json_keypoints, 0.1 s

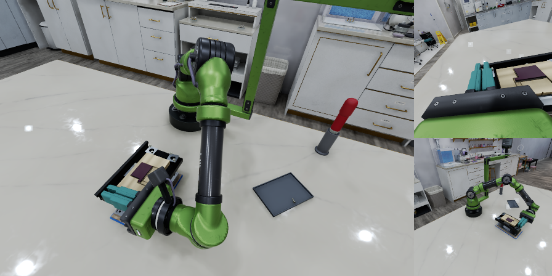R 455 39 115, 1 -99 -17, -100 0 -1, 6. Camera 607 294 500, -70 -25 -67, -38 92 6
{"arm": {"points": [454.5, 157.1, 135.2, 468.2, 38.8, 115.6, 442.2, 38.7, 115.2]}}

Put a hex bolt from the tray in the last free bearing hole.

{"arm": {"points": [454.3, 158.5, 134.1, 465.5, 40.2, 114.5, 445.5, 40.0, 114.2]}}
